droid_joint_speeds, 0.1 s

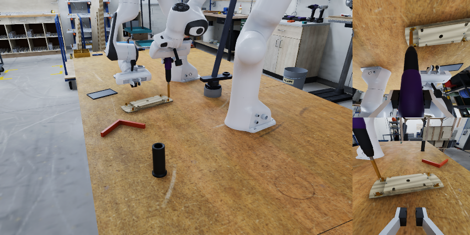R joints -1 26 8 147 92 71 8, 401 -134 76, -4 96 -26, 100 4 -1, 14. L joints 36 -21 29 162 68 21 -81, 270 12 222, 4 -48 -88, 100 9 0, 34. Camera 692 1173 509, -33 -84 -44, -93 37 0

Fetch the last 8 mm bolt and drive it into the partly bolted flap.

[0.00, 0.00, 0.00, 0.00, 0.00, 0.00, 0.00, 0.83, 0.02, 0.13, 0.00, -0.04, 0.10, -0.09, -0.10, 1.00]
